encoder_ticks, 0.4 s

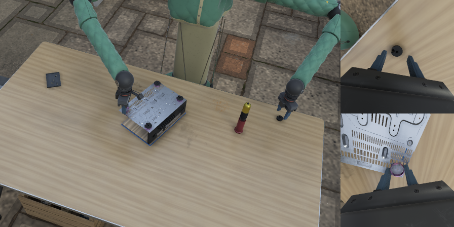R joints 93 32 -112 87 -86 71 -44, 860 -134 121, -1 -1 -100, 99 15 -1, 36. L joints 90 93 -116 112 -100 66 -30, 520 661 53, 0 0 -100, 77 63 0, 56. Torso joints 700. Base. Camera 1972 364 1554, -62 -15 -77, -31 95 7
3109,2407,777,3039,1064,2853,1544,36,3076,3107,729,3318,906,2803,1707,56,700,0,0,2048

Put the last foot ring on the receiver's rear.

3108,2406,777,3038,1065,2854,1543,56,3075,3105,729,3316,906,2800,1707,56,700,0,0,2048
